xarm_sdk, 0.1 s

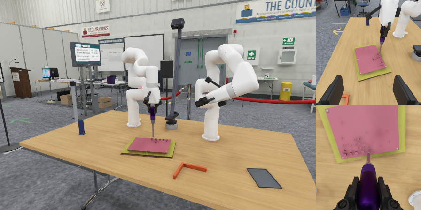R 310 -6 232, 2 1 -100, 10 -99 -1, 31. L 399 331 330, 0 -90 -43, -100 0 0, 80. Camera 1371 569 547, -87 -44 -23, -45 89 -1
right.set_servo_cartesian([309.9, -6.0, 231.9, -179.3, -1.3, 5.8])
right.set_gripper_position(300)
left.set_servo_cartesian([398.9, 331.0, 330.4, -179.7, -64.5, -90.2])
left.set_gripper_position(767)

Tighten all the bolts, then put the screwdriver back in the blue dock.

right.set_servo_cartesian([304.8, 13.5, 249.2, -179.5, -1.1, 5.8])
right.set_gripper_position(1)
left.set_servo_cartesian([398.9, 331.0, 330.4, -180.1, -64.3, -89.6])
